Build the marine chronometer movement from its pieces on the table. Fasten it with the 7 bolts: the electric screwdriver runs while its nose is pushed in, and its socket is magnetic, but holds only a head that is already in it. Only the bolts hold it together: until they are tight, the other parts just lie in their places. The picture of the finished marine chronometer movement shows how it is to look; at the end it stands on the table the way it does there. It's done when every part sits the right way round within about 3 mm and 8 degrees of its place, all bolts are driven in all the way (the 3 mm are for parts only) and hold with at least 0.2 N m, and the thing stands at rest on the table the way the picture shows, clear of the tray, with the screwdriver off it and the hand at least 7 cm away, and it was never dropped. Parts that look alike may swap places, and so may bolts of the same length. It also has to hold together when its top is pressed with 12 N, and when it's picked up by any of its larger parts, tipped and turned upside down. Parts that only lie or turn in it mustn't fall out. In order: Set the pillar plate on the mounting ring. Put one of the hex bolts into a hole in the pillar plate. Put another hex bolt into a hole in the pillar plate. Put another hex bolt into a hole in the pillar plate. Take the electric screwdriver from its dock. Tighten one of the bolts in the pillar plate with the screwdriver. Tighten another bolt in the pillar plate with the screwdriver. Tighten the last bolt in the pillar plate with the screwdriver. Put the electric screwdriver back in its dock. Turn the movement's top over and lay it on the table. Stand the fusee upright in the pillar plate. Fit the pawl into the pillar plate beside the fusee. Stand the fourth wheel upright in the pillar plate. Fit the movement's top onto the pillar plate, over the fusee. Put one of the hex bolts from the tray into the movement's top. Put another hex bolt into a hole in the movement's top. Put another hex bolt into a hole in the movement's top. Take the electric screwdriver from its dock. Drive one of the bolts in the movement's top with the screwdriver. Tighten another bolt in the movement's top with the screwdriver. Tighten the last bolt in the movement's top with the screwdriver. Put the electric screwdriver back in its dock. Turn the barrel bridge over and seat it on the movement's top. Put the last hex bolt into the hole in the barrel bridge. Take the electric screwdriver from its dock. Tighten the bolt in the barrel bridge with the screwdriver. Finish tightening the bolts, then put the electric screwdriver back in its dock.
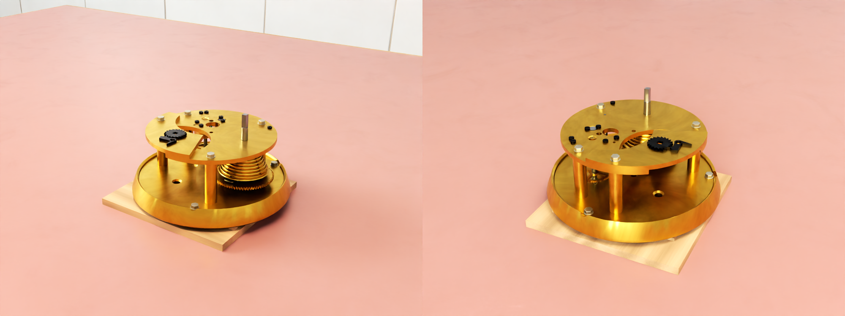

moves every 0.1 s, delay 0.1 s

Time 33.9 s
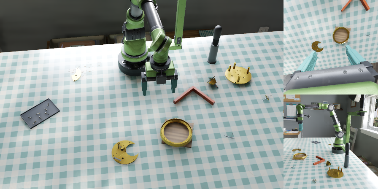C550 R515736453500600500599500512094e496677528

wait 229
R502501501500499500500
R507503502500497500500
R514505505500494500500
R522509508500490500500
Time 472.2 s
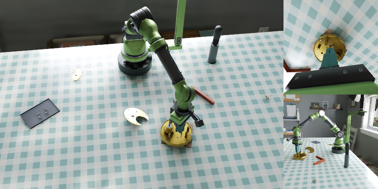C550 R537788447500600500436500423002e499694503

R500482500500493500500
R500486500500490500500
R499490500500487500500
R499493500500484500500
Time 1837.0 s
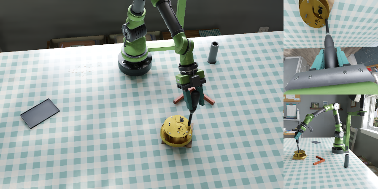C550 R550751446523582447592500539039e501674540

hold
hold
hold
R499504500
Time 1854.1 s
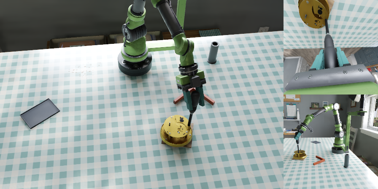C550 R550751446523582447592500539039e501674539

hold
hold
hold
hold
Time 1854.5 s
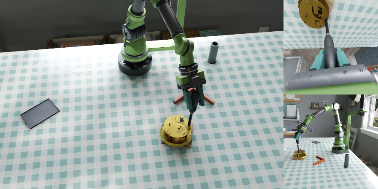C550 R550751446523582447592500539039e501674539

R500503500
R500501500
R500497499
R500493499
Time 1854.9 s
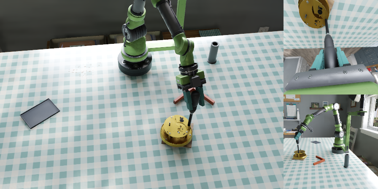C550 R550751446523582447592500539039e501674539

R499490497
R497489491
R495494486
R495499484
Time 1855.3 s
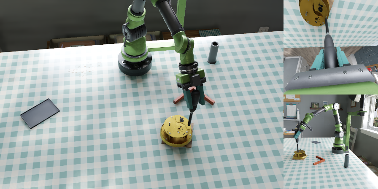C550 R549748444523582447592500539039e501674539

R496503486
R498506492
R499506496
R500506500
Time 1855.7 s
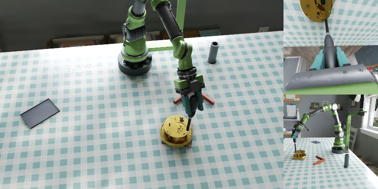C550 R548749439523582447592500539039e502676535

R500504501
R500503500
R499503500
R499504501
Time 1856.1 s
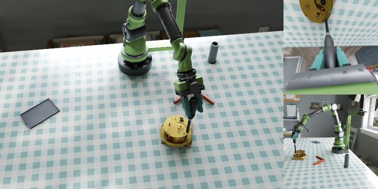C550 R548751439523582447592500539039e503676534

R499505501
R500506500
R500507500
R499506501
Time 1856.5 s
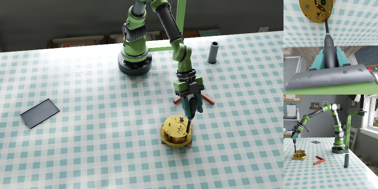C550 R548751438523581447592500539039e503676534

R499507502
hold
hold
hold
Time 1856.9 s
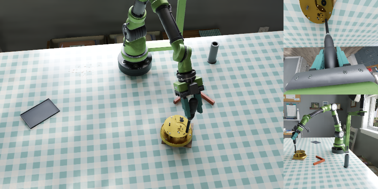C550 R547752439523582447592500540039e503676534

hold
hold
hold
hold
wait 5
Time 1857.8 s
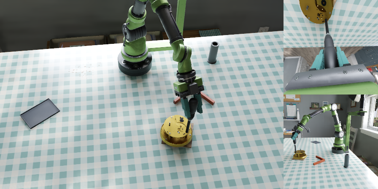C550 R547752439523582447592500540039e503676534

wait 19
R500503500
R500501501
R500498501
R500494501
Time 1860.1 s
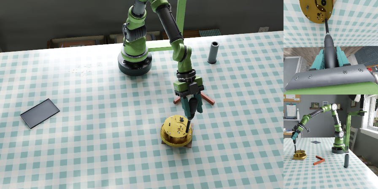C550 R547752439523582447592500539039e502676534

R501489502
R503486506
R504490511
R505496515
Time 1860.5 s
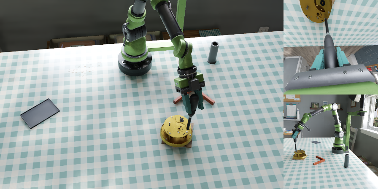C550 R548748441523582447592500540039e502675536

R505501516
R504505512
R502506506
R500505502
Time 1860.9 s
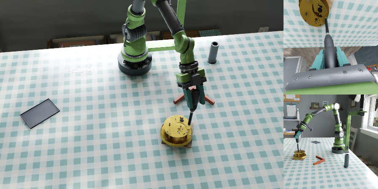C550 R550749446523582447592500539039e501674540

R499505501
R500503500
R500503500
R500504500
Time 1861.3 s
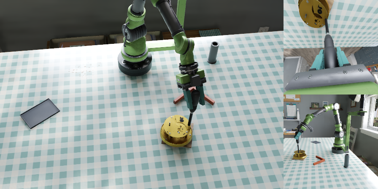C550 R550750446523582447592500539039e501674540

R500505500
R500506500
R500507500
R500506500
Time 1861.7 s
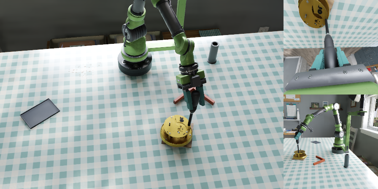C550 R550751446523582447592500540039e501674539

R500506500
hold
hold
hold
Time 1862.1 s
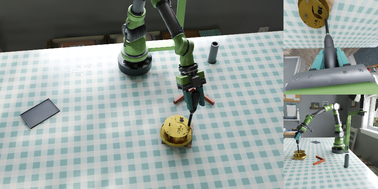C550 R550751446523582447592500540039e501675539

hold
hold
hold
hold
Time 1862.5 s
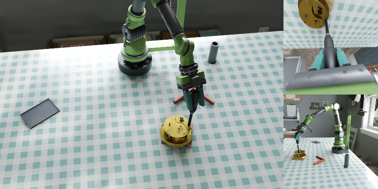C550 R550751446523582447592500540039e501675539

hold
hold
hold
hold
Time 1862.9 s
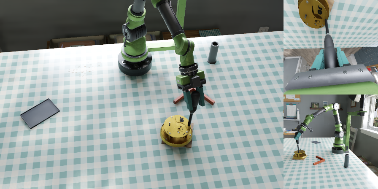C550 R550751446523582447592500540039e501675539

hold
hold
hold
hold
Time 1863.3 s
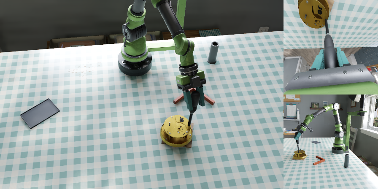C550 R550751446523582447592500540039e501675539

hold
hold
hold
hold
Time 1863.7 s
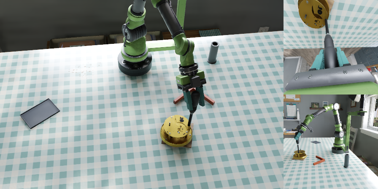C550 R550751446523582447592500540039e501675539

hold
hold
hold
hold
